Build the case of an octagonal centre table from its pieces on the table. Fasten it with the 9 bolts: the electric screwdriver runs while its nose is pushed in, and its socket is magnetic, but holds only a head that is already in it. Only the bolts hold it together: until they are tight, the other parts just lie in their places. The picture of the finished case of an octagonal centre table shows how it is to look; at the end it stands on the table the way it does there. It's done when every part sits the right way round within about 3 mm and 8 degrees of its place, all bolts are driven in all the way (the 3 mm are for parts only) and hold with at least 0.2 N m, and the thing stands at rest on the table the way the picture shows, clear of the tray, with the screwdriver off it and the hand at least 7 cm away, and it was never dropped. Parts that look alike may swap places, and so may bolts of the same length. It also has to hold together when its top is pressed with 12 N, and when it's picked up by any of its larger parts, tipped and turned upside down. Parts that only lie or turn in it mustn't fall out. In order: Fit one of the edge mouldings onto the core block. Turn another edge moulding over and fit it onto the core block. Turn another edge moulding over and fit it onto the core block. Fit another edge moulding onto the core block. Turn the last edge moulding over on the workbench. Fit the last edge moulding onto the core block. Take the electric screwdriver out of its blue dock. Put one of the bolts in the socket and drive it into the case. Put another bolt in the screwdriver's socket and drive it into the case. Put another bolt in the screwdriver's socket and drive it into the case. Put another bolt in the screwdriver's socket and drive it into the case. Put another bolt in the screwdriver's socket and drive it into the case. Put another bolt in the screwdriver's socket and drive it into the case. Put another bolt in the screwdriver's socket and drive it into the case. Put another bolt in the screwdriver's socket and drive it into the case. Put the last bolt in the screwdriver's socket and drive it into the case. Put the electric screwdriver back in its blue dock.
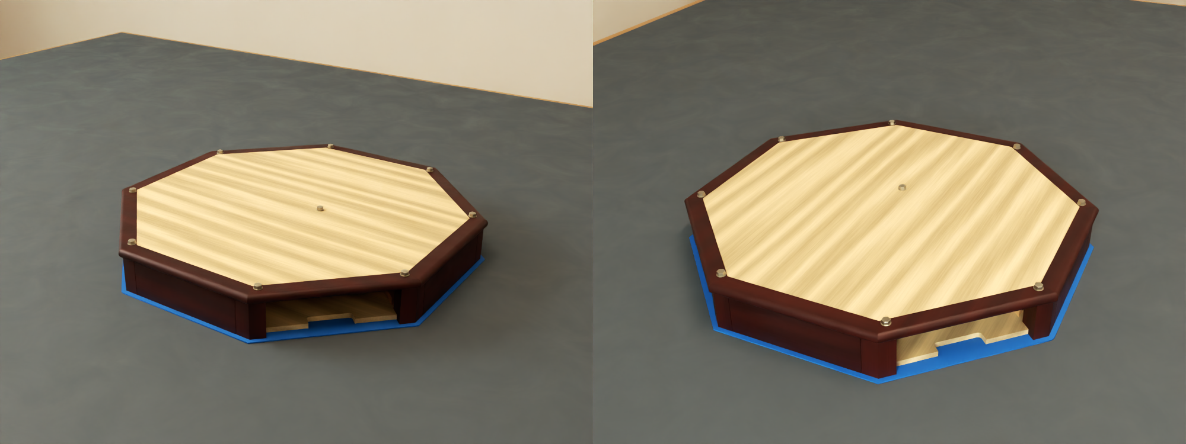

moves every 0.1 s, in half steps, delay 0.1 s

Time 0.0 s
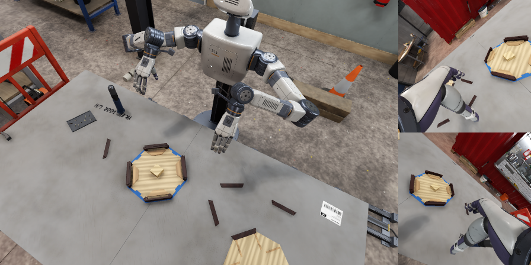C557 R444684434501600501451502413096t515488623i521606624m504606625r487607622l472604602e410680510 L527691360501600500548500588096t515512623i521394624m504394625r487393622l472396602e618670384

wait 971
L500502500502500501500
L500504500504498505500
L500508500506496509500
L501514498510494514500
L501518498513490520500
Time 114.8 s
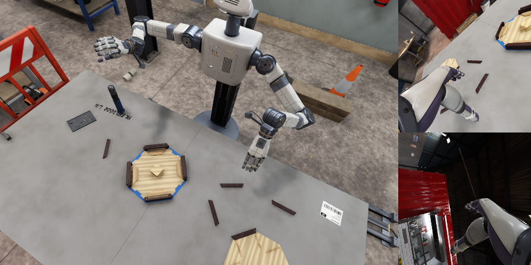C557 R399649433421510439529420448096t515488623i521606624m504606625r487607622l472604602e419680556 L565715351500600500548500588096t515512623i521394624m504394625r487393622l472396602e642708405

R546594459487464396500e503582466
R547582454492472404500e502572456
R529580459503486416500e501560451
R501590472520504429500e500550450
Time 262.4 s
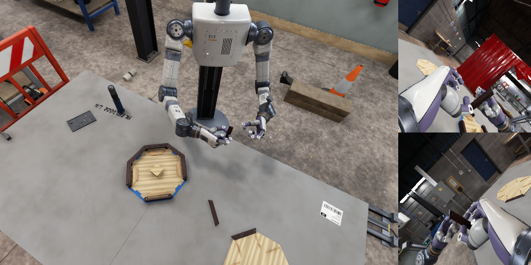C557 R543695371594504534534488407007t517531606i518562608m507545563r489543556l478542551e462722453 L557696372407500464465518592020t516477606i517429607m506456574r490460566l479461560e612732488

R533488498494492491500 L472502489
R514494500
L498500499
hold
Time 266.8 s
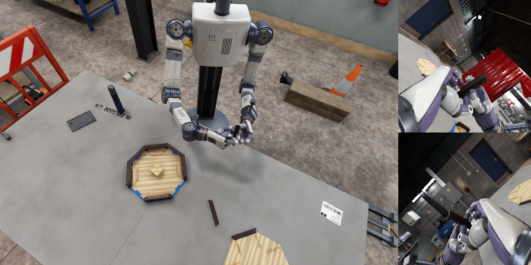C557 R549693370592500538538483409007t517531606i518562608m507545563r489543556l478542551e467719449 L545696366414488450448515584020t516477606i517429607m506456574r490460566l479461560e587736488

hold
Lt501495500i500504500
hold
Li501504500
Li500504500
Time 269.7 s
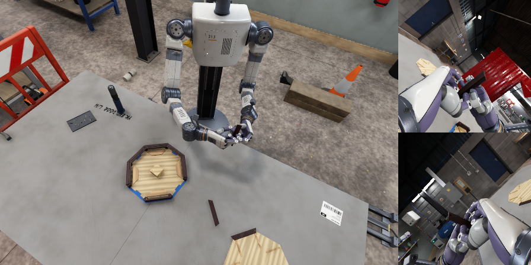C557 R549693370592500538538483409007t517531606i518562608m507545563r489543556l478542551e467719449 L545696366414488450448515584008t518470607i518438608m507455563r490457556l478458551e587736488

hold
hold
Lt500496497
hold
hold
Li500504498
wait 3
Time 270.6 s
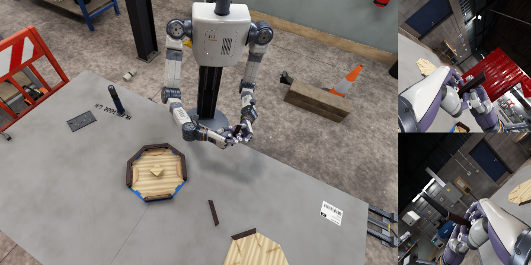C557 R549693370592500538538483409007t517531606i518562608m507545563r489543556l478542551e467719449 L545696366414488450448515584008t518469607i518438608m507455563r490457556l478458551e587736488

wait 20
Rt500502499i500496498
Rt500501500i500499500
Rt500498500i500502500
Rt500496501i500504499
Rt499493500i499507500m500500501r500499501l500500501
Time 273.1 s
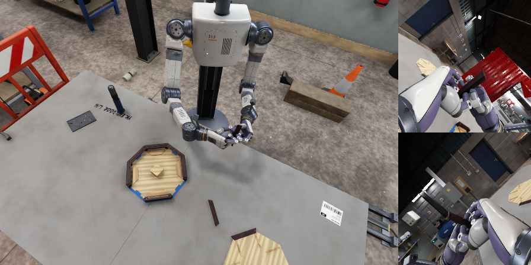C557 R549693370592500538538483409008t517531606i518563608m507545563r489543556l478542551e467719449 L545696366414488450448515584008t518469606i518438608m507455563r490457556l478458551e587736488

Rt500492501i499508500m500499505r500498504
Rt500495500i499505500m500498507r500499503l501498505
Rm500499507r500499506l500499503
Rt500500499m500500506l501497504
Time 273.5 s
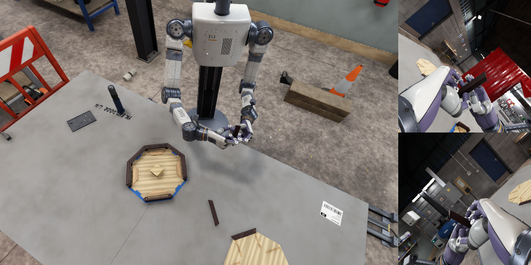C557 R549693370592500538538483409020t517522607i517571608m507543568r490542559l478541553e467719449 L545696366414488450448515584008t518469606i518438608m507455563r490457556l478458551e587736488

Rr500500504l501498503
R494500498r500500502l501499503 L505500503
R478500490m500500501r500500502 L519502510
R457498481 L536502519502500494500
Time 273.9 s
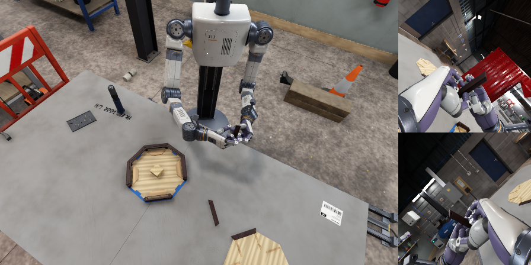C557 R549693370592500538538483409020t517522606i517571607m507543573r490541564l479538558e467719449 L545696366414488450448515584008t518469606i518438608m507455563r490457556l478458551e587736488

R442498476499500502500l500501501 L551498521508502481500e543502514
R430500478498502506500r500499501 L558492521511506472500e567496503
R423498493498506518500 L560490518513506466500e586490492
R419498507496508531500e406480508 L559492515512506463500t499497498
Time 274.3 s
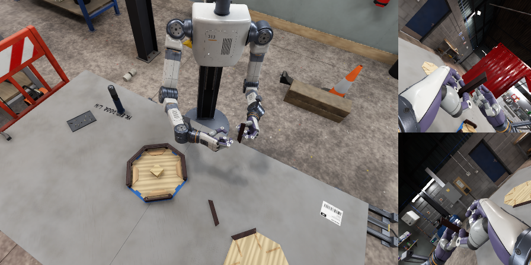C557 R539692366593502538537483409020t517522606i517571607m507543574r490541565l479539559e462717447 L553696370413499451451517586008t518469606i518438608m507455563r490457556l478458551e595736491

R417496517496508538500 L557494516512506463500
R416494519495510540500 L557492516514506464500i501505498
R420494519496510538500 L554492516514506464500
R421492518495510540500 L557490516514506464500
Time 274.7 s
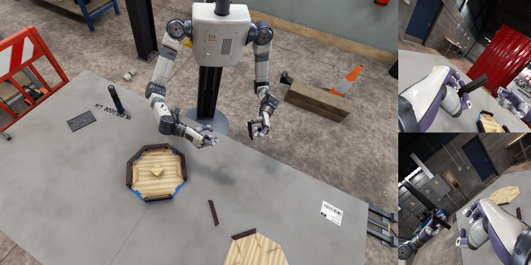C557 R522693368592524532535490407020t517522606i517571607m507543574r490540566l479539559e443713449 L565696373414525455460520589008t517469606i518438608m507455563r490457556l478458551e612733488

R423494519495510540500 L555494515514508464500t501497498
R426496521496508538500 L555494515512508463500
R437498519498508532500 L555498515512508463500
R452498514498506525500 L554496516514506464500
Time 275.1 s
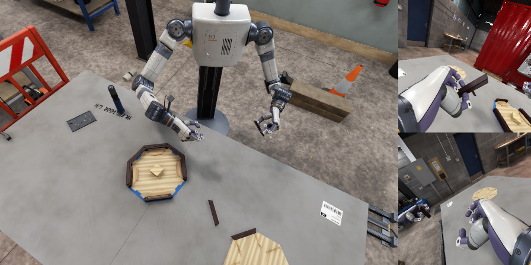C557 R507692372584549524530496405020t517522606i517571607m507543574r490540566l479539559e428705453 L576696377422550463469520593008t517469606i518438608m507455563r490457556l478458551e628725485

R476498508 L552496515514506464500
R492500502499500504500 L551496514514506464500
L551496514514506464500
R500500500 L551494514514506464500
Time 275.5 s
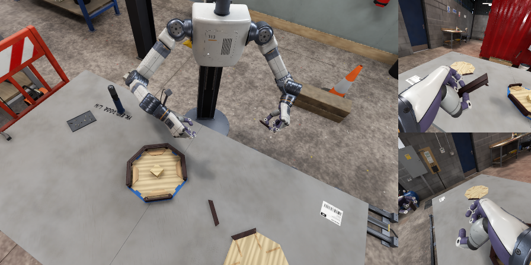C557 R500692374578558521527498404020t517522606i517571607m507543574r490540566l479539559e422701455 L587697380436571471478518596008t517469606i518438608m507455563r490457556l478458551e642715482

L551492514512508463500
L552494512512508463500
L551498514514506464500
L551498514514506464500
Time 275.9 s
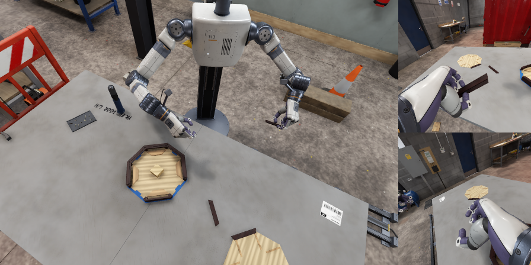C557 R500692374578558521528498404020t517522606i517571607m507543574r490540566l479539559e422701455 L598697384454587481486515598008t517469606i518438608m507455563r490457556l478458551e651704479

L552498515514506464500
L552498515514506464500
L552498515514506464500
L551498514513506466500
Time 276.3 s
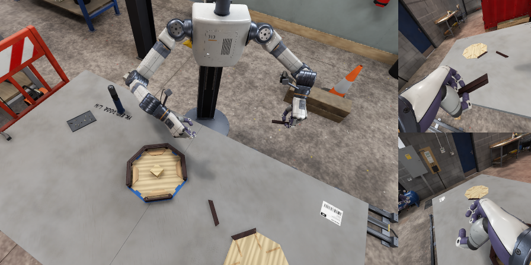C557 R500692374578558521528498404020t517522606i517571607m507543574r490540566l479539559e422701455 L609698387477597491493508599008t517469606i518438608m507455563r490457556l478458551e658694478

L544498512512506467500
L537500510510504473500
L521500504505502484500
hold
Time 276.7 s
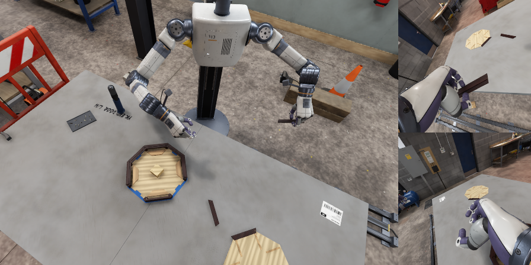C557 R500692374578558521528498404020t517522606i517571607m507543574r490540566l479539559e422701455 L619698390498600499497501600008t517469606i518438608m507455563r490457556l478458551e661687477

hold
L499500502
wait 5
B500500497
B501501492
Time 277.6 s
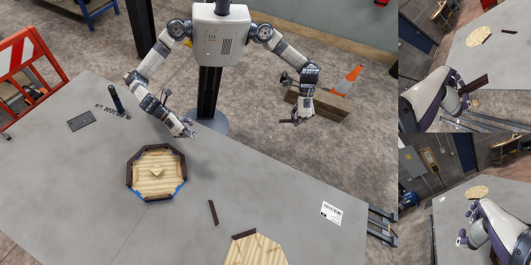C557 R500692374578558521528498404020t517522606i517571607m507543574r490540566l479539559e422701455 L620698390501600500498500600008t517469606i518438608m507455563r490457556l478458551e661687477

B501502484
B501503476
B502503467
B503504460
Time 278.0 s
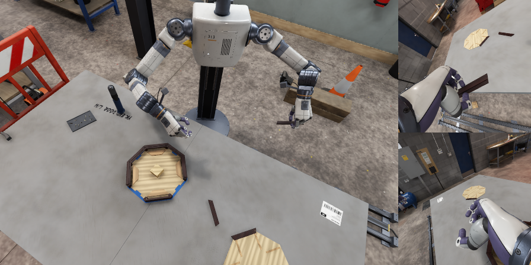C557 R495692375579558518524498403020t517522606i517571607m507543574r490540566l479539559e420701459 L616698386500600500502500600008t517469606i518438608m507455563r490457556l478458551e660687471

B502505453
B502506447
B503507441
B504508435
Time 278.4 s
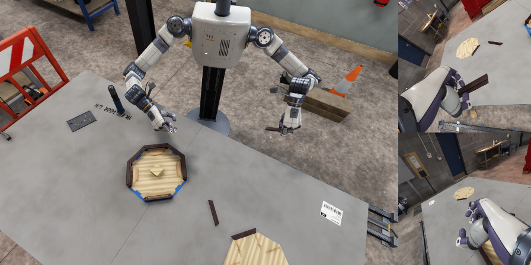C557 R477692380581558507510498401020t517522606i517571607m507543574r490540566l479539559e415701474 L599698375501600500515500599008t517469606i518438608m507455563r490457556l478458551e654687453

B503509431
B502510427
B502511423
B502511419
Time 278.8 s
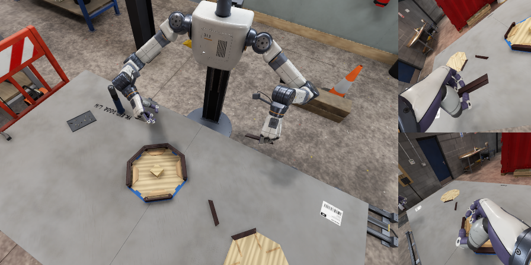C557 R454692392581558491490498401020t517522606i517571607m507543574r490540566l479539559e412701497 L572698363501600500535500594008t517469606i518438608m507455563r490457556l478458551e642687428

B501512417
B500512417
B500512416
B499512416
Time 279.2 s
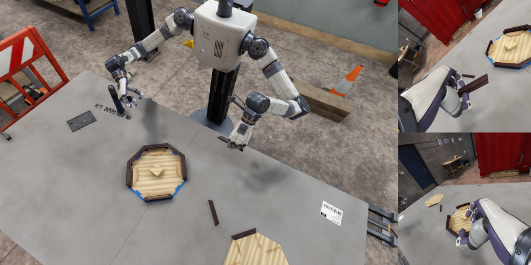C557 R431692414576558471466498406020t517522606i517571607m507543574r490540566l479539559e416701526 L538698356501600500557499582008t517469606i518438608m507455563r490457556l478458551e622687402

Li500504499 B497512416
B497511418
B497511420
B497510424
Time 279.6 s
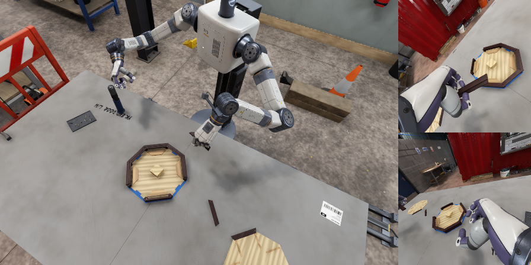C557 R415692442566558453443498418020t517522606i517571607m507543574r490540566l479539559e427701554 L504698360501600500576500565007t517469606i518438608m507455563r490457556l478458551e596687383

B496509427
B496508431
B496507437
B496506443
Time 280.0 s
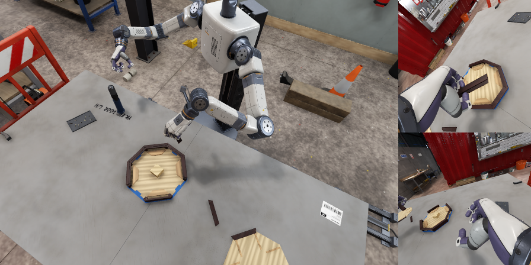C557 R407692470555558440427498432020t517522606i517571607m507543574r490540566l479539559e443701577 L476698371501600500588500547007t517469606i518438608m507455563r490457556l478458551e571687373

B496505449
B496504456
B497504462
B498503469
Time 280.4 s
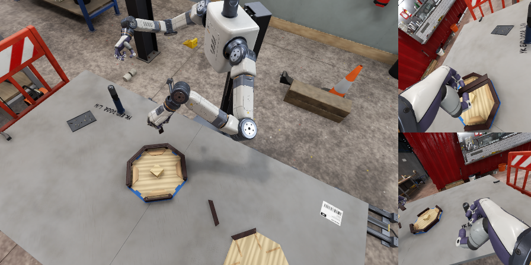C557 R405692492545558432417498444020t517522606i517571607m507543574r490540566l479539559e458701591 L458698383501600500594500533007t517469606i518438608m507455563r490457556l478458551e552687371

B498502477
B499501485
hold
hold
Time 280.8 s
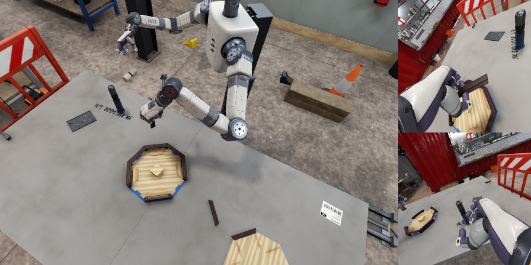C557 R405692502539558429413498450020t517522606i517571607m507543574r490540566l479539559e465701597 L450698389500600499596500526007t517469606i518438608m507455563r490457556l478458551e544687370

hold
hold
hold
Li501504498
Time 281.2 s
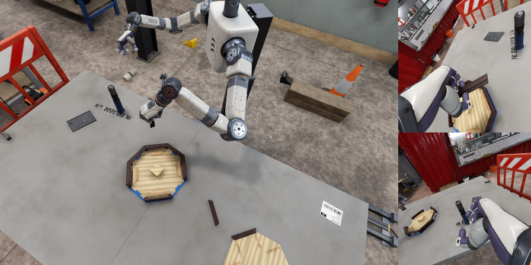C557 R405692502539558429413498450020t517522606i517571607m507543574r490540566l479539559e465701598 L450698389500600500597500526007t517469606i518438608m507455563r490457556l478458551e543687370

hold
hold
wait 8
R500504500 L500504500
R500512500e500512500 L500512500e500512500
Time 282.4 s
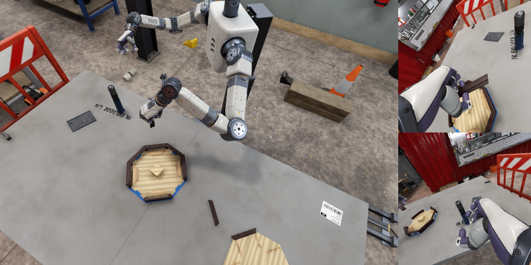C557 R405692502539558429413498450020t517522606i517571607m507543574r490540566l479539559e465701598 L450698389500600500597500526007t517469606i518438608m507455563r490457556l478458551e543687370

R500526500e500528500 L500526500e500528500
R500540500e498542499 L500540500e498542499
R500550500e500552500 L500550500e498552499
R500560500e500560500 L500560500i500504499e498560499
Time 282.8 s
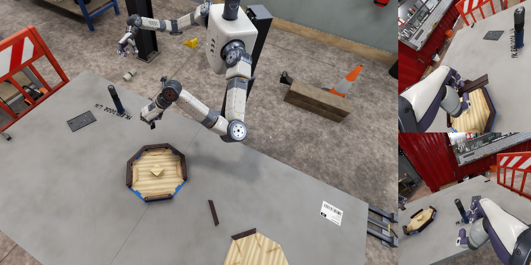C557 R405697502539558429413498450020t517522606i517571607m507543574r490540566l479539559e466705597 L450703389500600500597500526007t517469606i518438608m507455563r490457556l478458551e543692370

R500568500e499568502 L500568500e498568499
R500572500e496576502 L500572500e497574498
R500574500e493580503 L500574500t501497497e496578495
R500576500e489584505 L500576500e497580491
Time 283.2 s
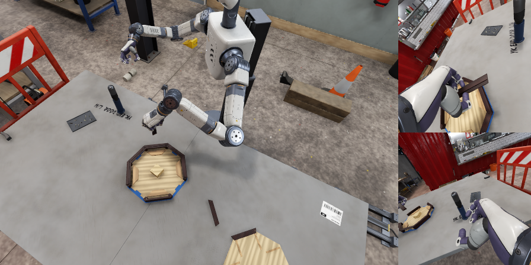C557 R405710502539558429413498450020t517522606i517571607m507543574r490540566l479539559e467717597 L450716389500600500597500526007t517469606i518438608m507455563r490457556l478458551e544704372

R500574500e486584510 L500572500e494578487
R500566500e482582512 L501564498e492572483
R500558500e478578515 L500558500t500497498e490566479
R500546500e476570515 L500548500e489558476
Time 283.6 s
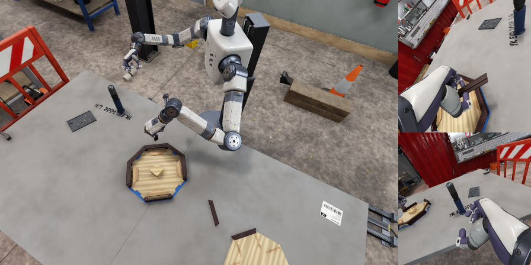C557 R405724502539558429413498450020t517522606i517571607m507543574r490540566l479539559e468730596 L450730389501600500597500526007t518469606i518438608m507455563r490457556l478458551e545718373

R500534500e475558517 L500536500e489546476
R500522500e476542515 L500522500e489532476
Re478526515 Le492516480
Li501504498
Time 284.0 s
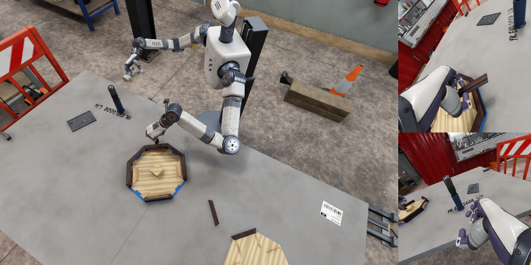C557 R405732502540558429413498450020t517522606i517571607m507543574r490540566l479539559e467739596 L450737390500600500597500526007t518469606i518438608m507455563r490457556l478458551e544726372

hold
hold
hold
hold
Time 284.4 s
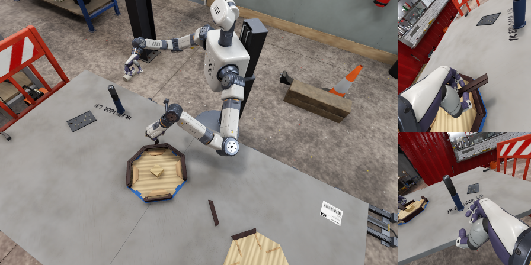C557 R405732502539558429413498450020t517522606i517571607m507543574r490540566l479539559e466740597 L450737390500600500597500526007t518469606i518438608m507455563r490457556l478458551e543726371

hold
R500500500
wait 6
Lt499497498
hold
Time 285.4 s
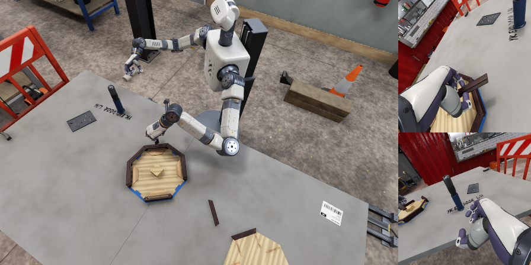C557 R405732502539558429413498450020t517522606i517571607m507543574r490540566l479539559e466740597 L450738389500600500597500526007t518469606i518438608m507455563r490457556l478458551e543726371

hold
Li501505498
hold
Lt501498498
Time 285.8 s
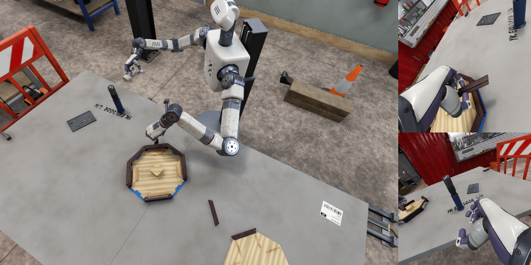C557 R405732502539558429413498450020t517522606i517571607m507543574r490540566l479539559e466740597 L450738389500600500597500526007t517468606i518438608m507455563r490457556l478458551e543726371

hold
hold
hold
hold
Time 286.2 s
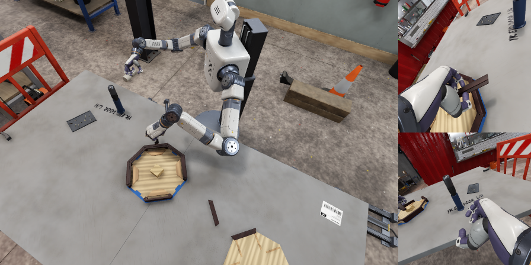C557 R405732502539558429413498450020t517522606i517571607m507543574r490540566l479539559e466740597 L450738389500600500597500526007t518469606i518438608m507455563r490457556l478458551e543726371

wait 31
L501500498
L504500483500492500500
L505500463502482501500
L508500443502470501500
L511502433503464502500
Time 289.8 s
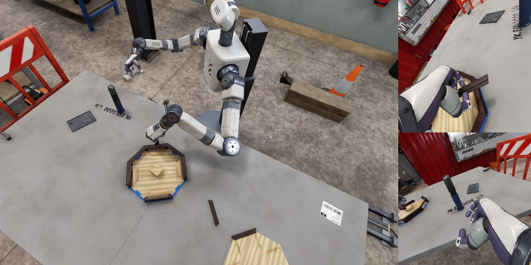C557 R405732502539558429413498450020t517522606i517571607m507543574r490540566l479539559e466740597 L450737386500600500595500531007t518469606i518438608m507455563r490457556l478458551e545726371

L512502427502462504500
L513504425501462503500i500505497
L512504424501462503500
L511504426502462501500
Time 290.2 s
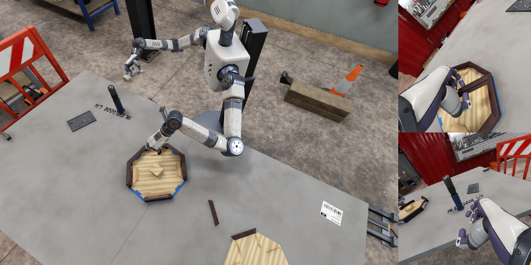C557 R405732502539558429413498450020t517522606i517571607m507543574r490540566l479539559e466740597 L452738372498600501584501554007t518469606i518438608m507455563r490457556l478458551e549724370

L512502424503462502500
L511502426503462502500
L511504426502462501500
L509504424501462503500
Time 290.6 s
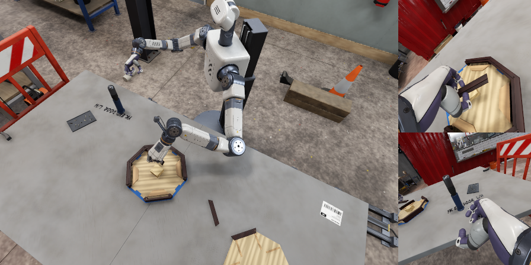C557 R405732502539558429413498450020t517522606i517571607m507543574r490540566l479539559e466740597 L454739357496600503567500574007t518469606i518438608m507455563r490457556l478458551e550723369

L511504426501462503500
L511504426501462503500
L511502426502462501500
L509502427502460501500
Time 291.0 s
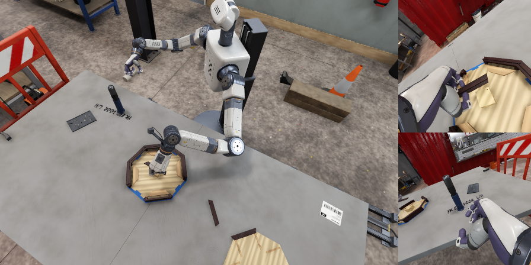C557 R405732502539558429413498450020t517522606i517571607m507543574r490540566l479539559e466740597 L456739342493600503546500589007t518469606i518438608m507455563r490457556l478458551e549723369

L510508430502460501500
L509516434501462503500
L509528439501462503500i501504498
L507538442501462503500
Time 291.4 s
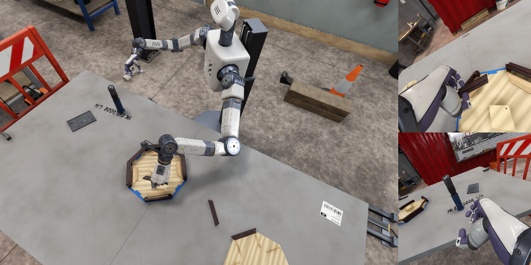C557 R405732502539558429413498450020t517522606i517571607m507543574r490540566l479539559e466740597 L458741327491600503521499598007t518469606i518438607m507455563r490457556l478458551e544723370

L505548446502462501500
L504552450502464501500
L503550466501472503500
L502542482499484502500
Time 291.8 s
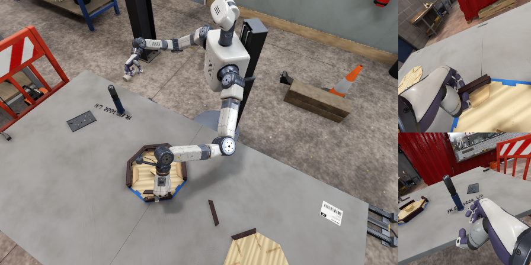C557 R405732502539558429413498450020t517522606i517571607m507543574r490540566l479539559e466740597 L459750316489599502495497600007t518469606i518438607m507455563r490457556l478458551e538726371

L502526494500492500500
hold
L500502500
hold
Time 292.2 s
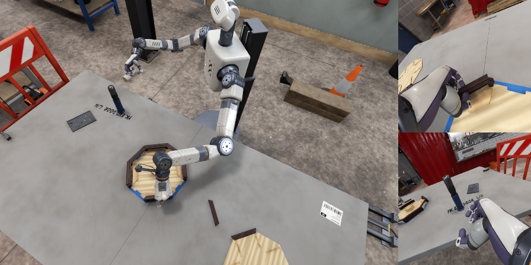C557 R405732502539558429413498450020t517522606i517571607m507543574r490540566l479539559e466740597 L460755314489599502487497599007t518469606i518438607m507455563r490457556l478458551e536728372

hold
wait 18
Li500504499
hold
hold
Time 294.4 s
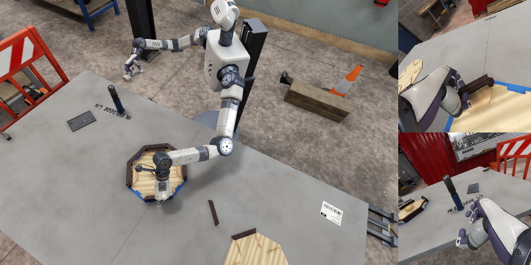C557 R405732502539558429413498450020t517522606i517571607m507543574r490540566l479539559e466740597 L460755314489599502487497599007t518469606i518438607m507455563r490457556l478458551e536728373

hold
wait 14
Lt499497498
hold
hold
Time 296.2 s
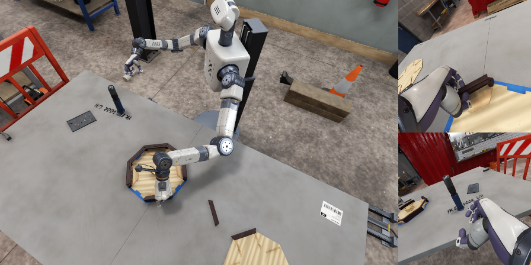C557 R405732502539558429413498450020t517522606i517571607m507543574r490540566l479539559e466740597 L460755314489599502487497599007t518469606i518438608m507455563r490457556l478458551e536728373

hold
hold
L500502500501500503500
L501508498507500507500
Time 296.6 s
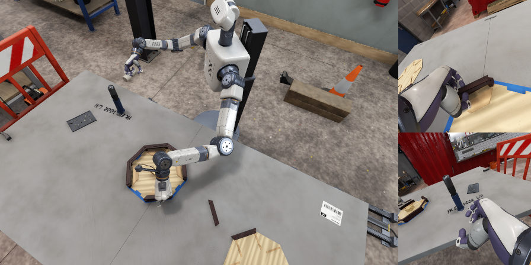C557 R405732502539558429413498450020t517522606i517571607m507543574r490540566l479539559e466740597 L460755314489599502487497599007t517468606i518438608m507455563r490457556l478458551e536728373

L503514499512502510500
L503514499511502509500
L501510498
L500506500
